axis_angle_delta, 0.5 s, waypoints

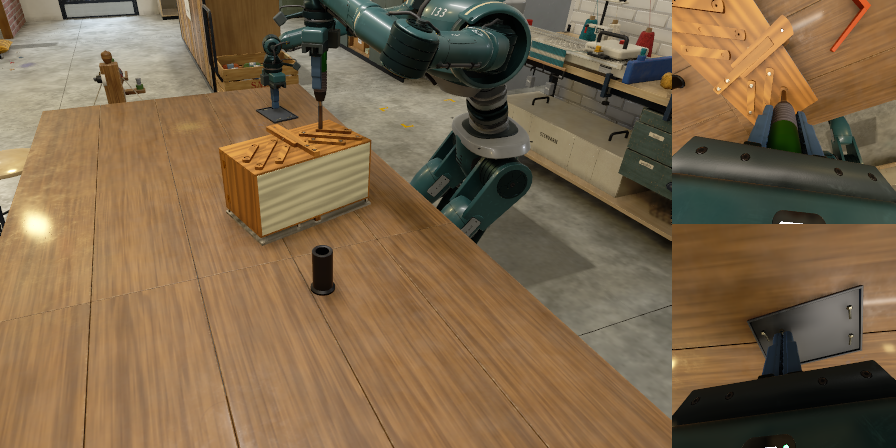R 534 -462 786, 0 0 -100, -38 92 0, 2. L 421 174 1049, 1 0 -100, -34 -94 0, 31. Base. Camera 505 1301 1373, -9 -84 -53, -99 11 0

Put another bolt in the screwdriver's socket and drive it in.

right position: -1.2 4.3 3.9; rotation: 0.31 -0.07 0.95 15.4; gripper: 0.0
left position: -0.1 -0.7 3.0; rotation: 0.09 0.89 -0.44 0.3; gripper: 0.1
